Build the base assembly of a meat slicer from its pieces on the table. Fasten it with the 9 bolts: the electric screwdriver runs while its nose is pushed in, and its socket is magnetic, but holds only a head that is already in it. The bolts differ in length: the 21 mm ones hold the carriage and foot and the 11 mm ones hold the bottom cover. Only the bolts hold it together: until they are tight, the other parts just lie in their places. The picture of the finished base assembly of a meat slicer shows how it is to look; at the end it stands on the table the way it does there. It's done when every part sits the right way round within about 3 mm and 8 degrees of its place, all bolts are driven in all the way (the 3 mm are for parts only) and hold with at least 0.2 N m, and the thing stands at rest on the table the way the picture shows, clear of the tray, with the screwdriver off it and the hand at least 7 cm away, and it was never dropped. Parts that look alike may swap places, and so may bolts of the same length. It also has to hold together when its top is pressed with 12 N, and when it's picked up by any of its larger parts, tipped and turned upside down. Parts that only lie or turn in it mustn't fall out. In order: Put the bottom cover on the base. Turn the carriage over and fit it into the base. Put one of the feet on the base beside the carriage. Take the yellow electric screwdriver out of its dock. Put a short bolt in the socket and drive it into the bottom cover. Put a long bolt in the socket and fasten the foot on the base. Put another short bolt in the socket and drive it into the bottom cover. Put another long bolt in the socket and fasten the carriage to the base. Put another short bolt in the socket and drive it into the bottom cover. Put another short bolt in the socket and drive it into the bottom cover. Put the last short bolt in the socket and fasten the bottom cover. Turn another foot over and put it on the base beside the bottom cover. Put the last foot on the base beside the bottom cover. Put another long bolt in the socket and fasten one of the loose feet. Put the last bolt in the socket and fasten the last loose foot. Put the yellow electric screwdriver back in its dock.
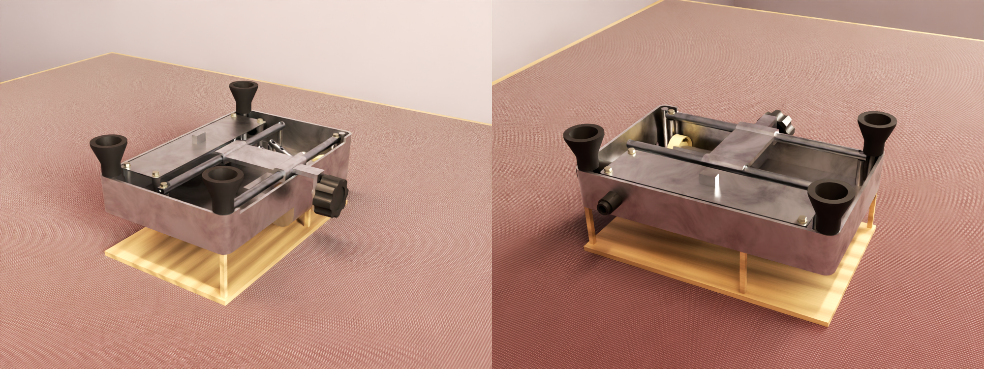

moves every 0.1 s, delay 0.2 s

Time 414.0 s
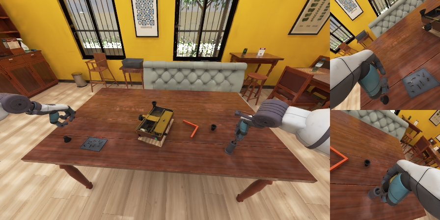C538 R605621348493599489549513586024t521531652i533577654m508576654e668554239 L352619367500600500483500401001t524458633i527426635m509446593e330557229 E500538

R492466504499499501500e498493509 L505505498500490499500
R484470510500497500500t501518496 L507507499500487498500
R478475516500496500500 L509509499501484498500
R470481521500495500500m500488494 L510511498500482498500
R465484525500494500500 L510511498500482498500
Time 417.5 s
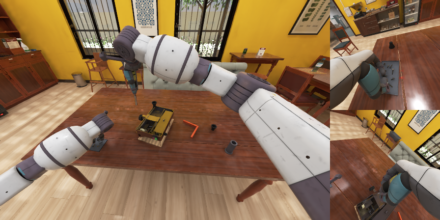C538 R454569385503600495476506597024t521531652i533576654m509575654e565544328 L385655359492597525595500532001t524458633i527426635m509446593e358603258 E500538

R495497499
hold
L500500500
R500499500
hold
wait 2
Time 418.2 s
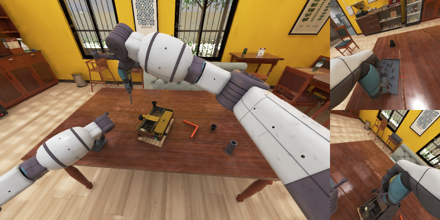C538 R450568384502600495474505596024t521531652i533576654m509575654e563544329 L385657359492597524595500533001t524458633i527426635m509446593e358604258 E500538

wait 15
Rm500489495
hold
Ri498485495
hold
Ri497485494
hold
hold
Rt502519496
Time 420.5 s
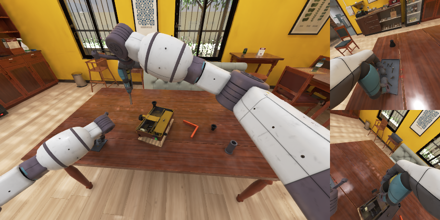C538 R450568384502600495474505596024t521530652i533575654m509575654e563544329 L385657359492597524595500533001t524458633i527426635m509446593e358604258 E500538

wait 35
Rm499489495
hold
hold
hold
hold
hold
hold
hold
hold
hold
hold
hold
hold
hold
hold
hold
hold
hold
hold
hold
hold
hold
hold
hold
hold
hold
hold
hold
L500501501500499500500
L499503504
L498505508500498500500
L497508511500496500500
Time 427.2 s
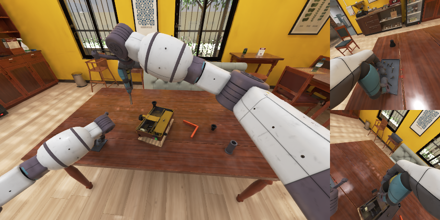C538 R450568384502600495474505596024t521530652i533575654m509575654e563544329 L385657359492597524594500533001t524458633i527426635m509446593e358604258 E500538

Ri498485494 L498510511500496500500
L498511508501497500500
L498509504
L499507501
L500505500500500500500
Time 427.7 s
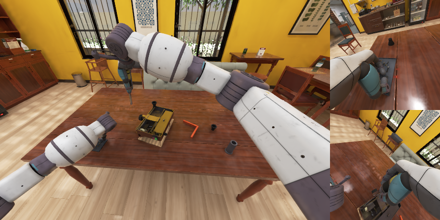C538 R450568384502600495474505596024t521530652i534575654m509575654e562544328 L384662364490597524592500538001t524458633i527426635m509446593e362606261 E500538

hold
hold
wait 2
Rt503519496
hold
hold
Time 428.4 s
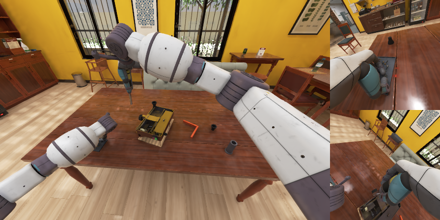C538 R450568384502600495474505596024t521530652i534575654m509575654e562544329 L384663364491597524592499538001t524457633i527426635m509446593e363607261 E500538

Lt500501500
Rt502519496
L500501500t499501500
Rm499490495
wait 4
Lt500501501
hold
Lt500498501i500502500
Lt500496501i501505501
L500501500
Lt500496500i501505500
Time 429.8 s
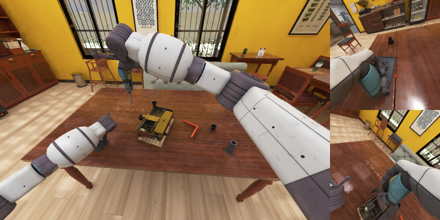C538 R450568384502600495474505596024t522530652i534575654m508575654e562544329 L384663364491597524592499538001t524457633i527426635m509446593e363608261 E500538

Lt499497500i500505500
Lt500497500
Lt500497501
Lt500501500i500501499
Lt500499499i501503498m500500499
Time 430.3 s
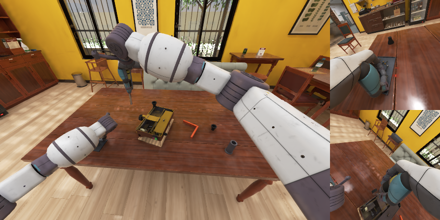C538 R450568384502600495474505596024t522530652i534575654m508575654e562544329 L384663364490597524592499538000t524452633i528434636m509446593e363608261 E500538

Lt500497498i501505497m500500496
hold
Lm500500496
Rt501519496 Lm500500496
Lm500500496
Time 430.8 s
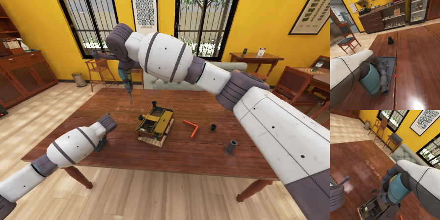C538 R450568384502600495474505596024t522530652i534575654m508575654e562544329 L384663364491597524592499538000t524452633i528435635m509446590e363608261 E500538

Lm500500496
Lm500500496
Lm500500496
Lm500500496
L500500499
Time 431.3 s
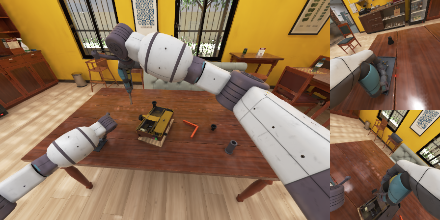C538 R450568384502600495474505596024t521530652i534575654m508575654e562544329 L384663364490597524592499538000t524452633i528435635m509446583e363608261 E500538

L500496499m500499498e498495501
L500493500m500498498
L499491501t501496498
L500493500
L500495500
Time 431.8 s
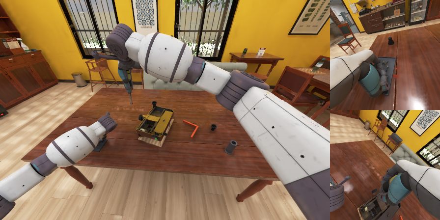C538 R450568384502600495474505596024t521530652i534575654m508575654e563544329 L384662364490596524592500538000t524452633i528435635m509445579e362606262 E500538

hold
hold
hold
hold
hold
Ri497484494
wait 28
L500498500
L500495500
L501492500501502500500
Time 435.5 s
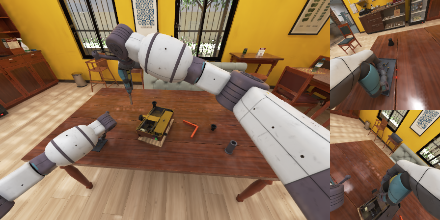C538 R450568384502600495474505596024t521530652i534575654m508575654e563544329 L384661364490597524592499538000t524452633i528435635m509444578e362606262 E500538

L502489501501504500500
L503487502502507500500
L503486503503509499500
L504487503504513498500
Rm500491496 L505488504505516498500
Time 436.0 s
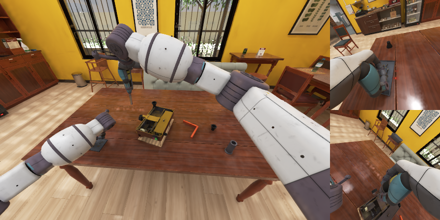C538 R450568384502600495474505596024t521530652i534575654m508575654e563544329 L385655365492596527595499531000t524452633i528435635m509444578e360604261 E500538

L506488504506517498500e481484484
L507489504506518498500
R500499499501498500500 L507489504506518497500
R500499499502497500500 L507490504506518496500
R499501499503495501500 L506489505506518496500
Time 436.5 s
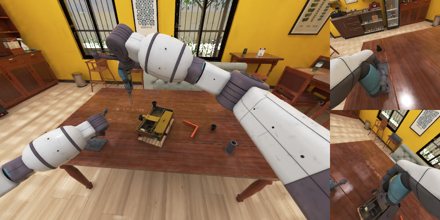C538 R450568384502600495474505596024t521530652i534575654m509575654e563544329 L388649368504593536600495503000t524452633i528435635m509444578e352598255 E500538

R499502499504493501500 L506489505506518496500
R499503498506490502500t502519496 L506490505505518495500
R499503498507487502500 L506490505505518495500e484479484
R499505498508485503500 L507489505505518495500
R499505497508485504500e521512496 L507489506504518495500
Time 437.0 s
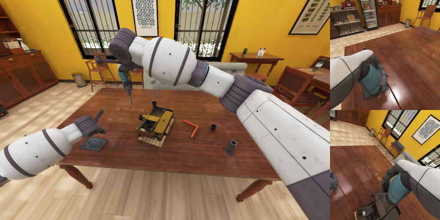C538 R449569384500600503462497592024t521530653i534575654m509575654e566546328 L393644371523589540595489471000t524452633i528435635m509444578e345590246 E500538

R499504497508485504500 L506489507504518494500
R499504497507484505500 L505489507504518494500
R499506498507484505500 L506490506503518494500
R499505498507484506500 L506490506503518493500
R499505498506485506500 L506490506503518493500
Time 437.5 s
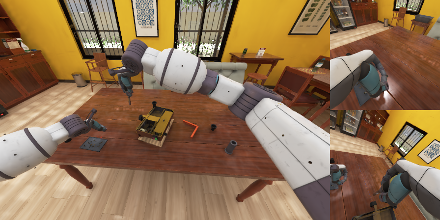C538 R448572383490598518436480575024t521530653i534575654m509575654e578555326 L398638374544583534578484439000t524452633i528435635m509444578e338579239 E500538

R499506499506485507500e519516493 L505490506503518493500
R499506499506484507500 L505489507502518493500
R500506499505484507500 L506490507501518493500
R500505499505484508500 L506489508501518493500
R500506499505484508500 L506490508501518493500
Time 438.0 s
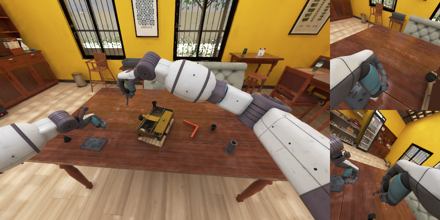C538 R447575383474593524422465551024t521530653i533575654m509575654e587563322 L402632377561577519552479417000t524452633i528435635m509444578e336575238 E500538

R500507500504484508500 L506490509501518494500
R499505500503484508500 L507490508500518494500e507506517
R500506500503485509500 L507490508499518493500
R500506500503485509500 L507490508499517493500
R500507500502485509500 L509491508498518494500
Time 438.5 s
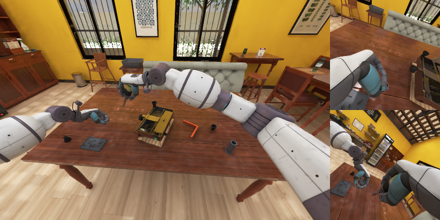C538 R445578382456587522417452527024t521530653i533575654m509574654e591569319 L405627380571570500524476406000t524452633i528435635m509444578e338576244 E500538

R499505501502484509500e488528494 L509489508498518494500
R498507501501486508500 L509490508498518494500
R495508501501488507500t503520495 L509489508498517494500
R493510500501491505500 L511489506497515495500
R491510501501494503500 L512488505498513496500
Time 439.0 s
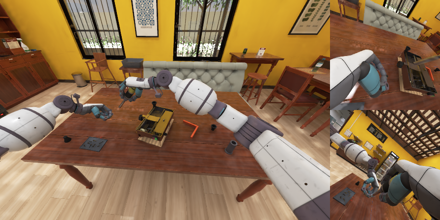C538 R444582382438578511422437502024t521530653i533575654m509574654e586586315 L410621383574561473488472405000t524452633i528435635m509444578e348585260 E500538

R492509500500497501500t502520495 L511488503498509498500
R492508500 L510490502499506499500
R494506500 L506492500499503499500
R496504500 L505495500
R498501500
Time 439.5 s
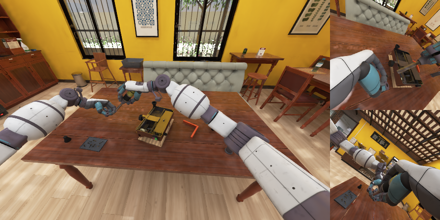C538 R440587383435576508424435498024t521530653i533575654m509574654e580591315 L415616384572557460473471408000t524452633i528435635m509444578e354586269 E500538

L502499499
hold
hold
L499500500i501503499
hold
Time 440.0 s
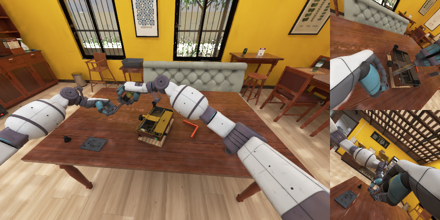C538 R439588383435576508424435498024t521530653i533575654m509574654e579591315 L416615384572556460473470409000t524452633i528435635m509444578e354586269 E500538

L500500500
Lt501495497i500504498
hold
hold
hold
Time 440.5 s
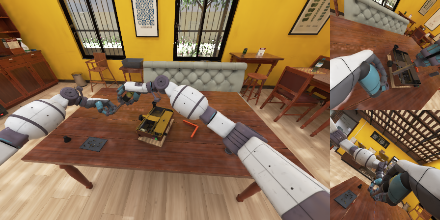C538 R439588383435576508424435498024t521530653i533575654m509574654e579591315 L416615384572556460473470409000t524451633i528435636m509444578e354586269 E500538

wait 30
Lt501495498
hold
hold
hold
Rm500492497
hold
hold
Rt501520495
hold
hold
R501501499500500501500
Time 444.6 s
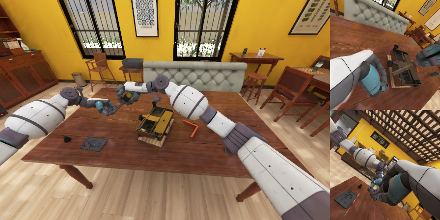C538 R439588383435576508424435498024t521530653i533575654m509574654e579591315 L416615384572556460473470409000t524451633i528435636m509444578e354586269 E500538

R503505497501501504500t502520495
R505510496502502508500
R506512496503503510500e505530482
R505512495504503510500
R505512496504502510500
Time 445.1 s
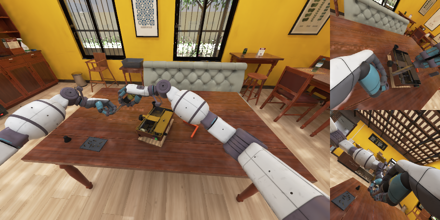C538 R440590382430570510429429498024t521530653i533575654m509574654e580597312 L416615384572556460473470409000t524451633i528435636m509444578e354586269 E500538

R504512495503502509500
R503511496502502508500
R500508497501501505500 L500499500
R498507499501501502500
R497502500501500501500
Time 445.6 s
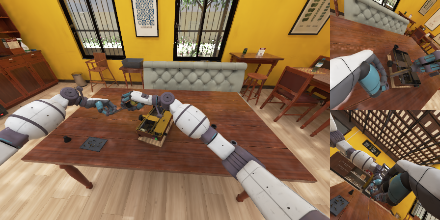C538 R442597380420557517442419496024t521530653i533575654m509574654e578615300 L416615384572556460473470409000t524451633i528435636m509444578e354586269 E500538

R498501500501499500500
R498499501501499499500 Lt500496498
R498498501501499499500
R498497501502498498500
R497495501502497496500
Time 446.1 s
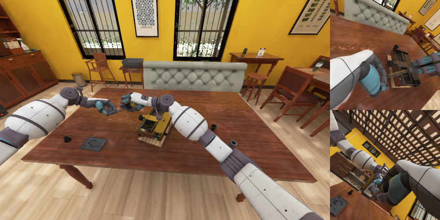C538 R440597380419556518442419495024t521530653i533575654m509574654e577616300 L416615384572556460473470409000t524451633i528435636m509444578e354586269 E500538

R495493502503495493500
R494492503505492490500e495470523
R494493503507489489500
R496495502510488491500
R498498500512488495500
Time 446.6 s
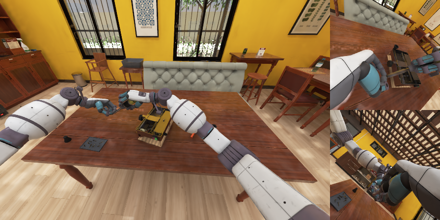C538 R438595382425565513434427481024t521530653i533575654m509574654e574605308 L416615384572556460473470409000t524451633i528435636m509444578e354586270 E500538

R500498500513488497500
R501499499513488497500 Lt501495498
R501499499514487498500
R501499499514487498500e490486510
R500499499514488497500 Li501505497
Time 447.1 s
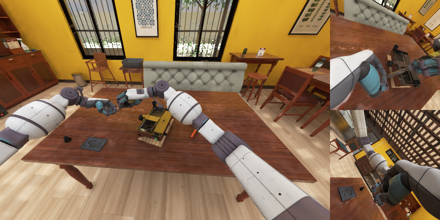C538 R438595382425565513438439451024t521530653i533574654m509574654e567600312 L416615384572556460473470409000t524451633i528435636m509444578e354586270 E500538

R500498499514488497500
R501499499514487498500
R501499499513487498500
R501499500513488497500
R500500499514488497500
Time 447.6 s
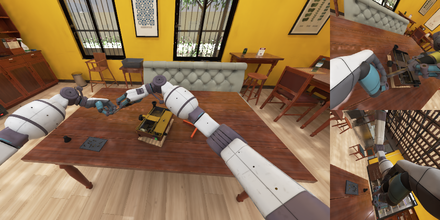C538 R438594381424563513449455427024t521530653i533574654m509574654e563595316 L416615384572556460473470409000t524451633i528435636m509444578e354586269 E500538

R500499499514487497500m499492496e491482508
R501500499512489498500
R501499500509491498500
R500499500503497498500
R500498500494505499500m500492496
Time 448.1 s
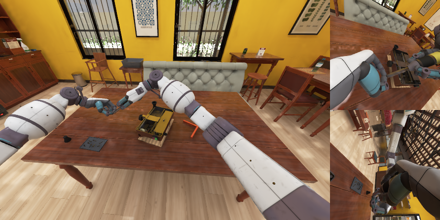C538 R438595381423562513465476409024t521530653i533574654m508574654e558588319 L416615384572556460473470409000t524451633i528435636m509444578e354586269 E500538

R500499500488511500500
R501499500485512501500e511512494
R501498500486512501500
R501499500487511501500
R500499499491508501500
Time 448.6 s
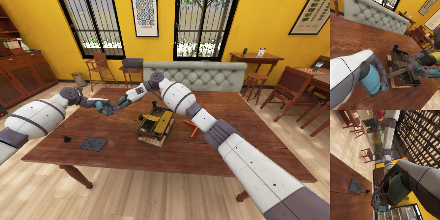C538 R438594381424564513455463419024t521530653i533574654m509574654e559590318 L416615384572556460473470409000t524451633i528435636m509444578e354586269 E500538

Rt503520495
R500499500499501500500
R501499500
hold
hold
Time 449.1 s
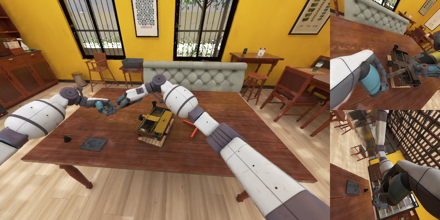C538 R438594381425564513448454428024t521530653i533574654m509574654e562594316 L416615384572556460473470409000t524451633i528435636m509444578e354586269 E500538

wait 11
Li501504498
hold
hold
hold
hold
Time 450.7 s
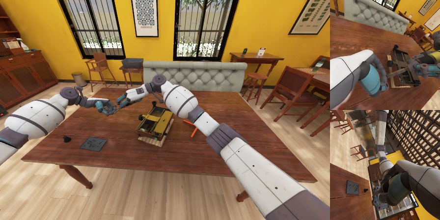C538 R438594381425564513448454428024t521530653i533574654m509574654e562594316 L416615384572556460473470409000t524451633i528435636m509444578e354586269 E500538

hold
hold
hold
hold
Lt502495497
hold
hold
hold
Lt501495497
Rt503521495
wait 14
L500500500t501496498i500503498
Lt500499499i500501499
R500500499 Lt500501500i500499500
hold
Lt500501500i500499500
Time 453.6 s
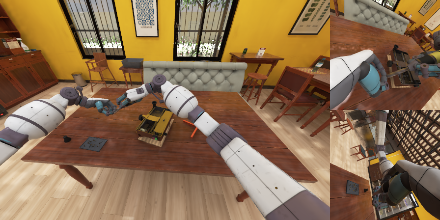C538 R438594381425564513448454428024t521530653i533574654m509574654e562594316 L416615384572556460473470409000t524452633i528435636m509444578e354586269 E500538

R500498500 Lt500501500i500498500
Rm500493497 Lt500504500i500497500
Rt502521495 Lt500507500i499492500m500501506
Lt500508500i499491500m500502509
Lt500505500m500501510
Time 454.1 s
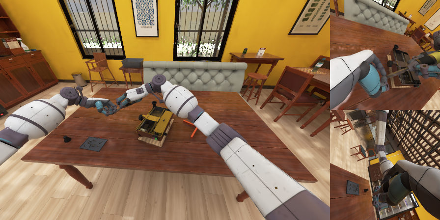C538 R438594381425565513448454428024t522530653i533574654m509574654e562594316 L416615384572556460473470409000t524455633i528432636m509444579e354586269 E500538

Lt500502500m500500507
Lm500500505
Lm500500504
hold
hold
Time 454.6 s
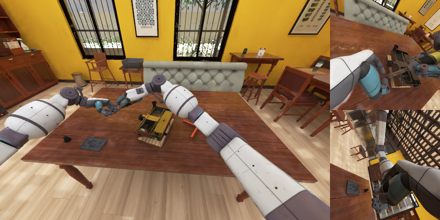C538 R438594381425565513448454428024t521530653i533574654m509574654e562594316 L416615384572556460473470409006t524461633i527424636m509446592e354586269 E500538

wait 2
R501499500 L499500500
R503498499 L497500500
R507495499500501499500 L493501500501499501500
R511491498500502498500 L489503500501497502500t500498500i500502500e494494493
R517490496500504497500 L486505497501493503500t500498499i500502499
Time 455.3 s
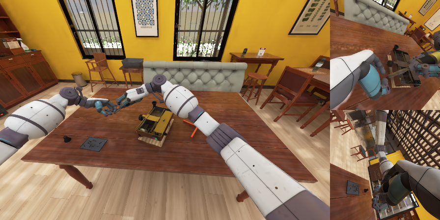C538 R438594381425565513448454428024t521530653i533574654m509574654e562594316 L415615384572556460473470409006t524461633i527424636m509445593e354586269 E500538

R521491495499506495500 L485506494502488504500t500496498i500504498m500500497
R524496494498510492500e536494497 L485509490502485505500t500495498i500505498m500501496
R524496493498512490500 L487508489502483506500
R525498492497513489500 L488509488502482506500m500500496
R524499493496513489500i497485494 L489509488502482507500t500502502i500497502m500500503
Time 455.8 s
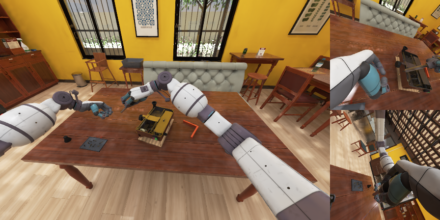C538 R448592380433572521436459436024t521530653i533574654m509574654e574593315 L408619383574562475492471405000t524456632i527428634m509446590e348583260 E500538

R523499493496514490500 L488509488501482507500i499496502m500500503
R522499493496514490500e532482497 L489509488500483507500
R523499492495513490500 L489510488500483507500m499499502
R523498492494513490500 L489509488500482507500t500501500
R522500492494513490500 L489509488499482506500
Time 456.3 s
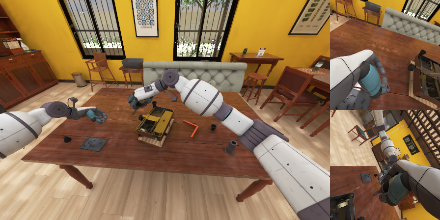C538 R462592376457585530414470459024t521530653i533575654m509574654e595583313 L401625377569572501529474408001t524457633i527426636m509446592e336572242 E500538

R521499492494514490500 L490509488499483506500
R521500492493514491500e519480498 L490511488498483507500
R522499492492514491500 L491510489498482507500
R522500492492513492500 L490510489497482507500
R521500492492513492500 L490510489497482506500
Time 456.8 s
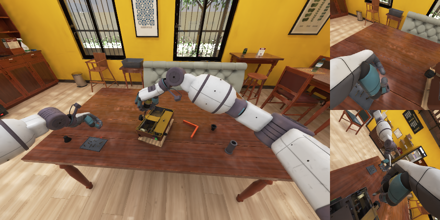C538 R473593372477593527403481482024t521530653i533575654m509574654e604576312 L396630372558579518556477420002t524458633i527425636m508445593e334568236 E500538

R521502492491513492500 L491510489496482506500
R521502492491514492500 L491511489495482506500e502505505
R521505492491514493500e512488497 L491510490495483506500
R520506492491513494500 L491510490495483506500
R518508493492511495500 L491511489494482506500
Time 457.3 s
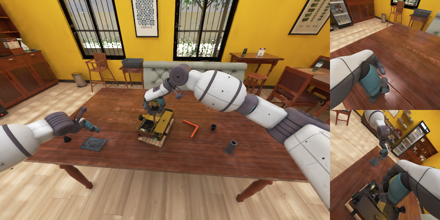C538 R486595368496599516401495509024t521530653i533575654m509574654e611569310 L390635367542586529580480444002t524458633i527425636m508445593e334568235 E500538

R513511494493509496500 L492511489494482505500
R508513496495506497500 L492511490494482505500
R505513498497503498500 L491511490493482505500
R502510499 L491512490493482504500
R500506499 L492511490492482503500
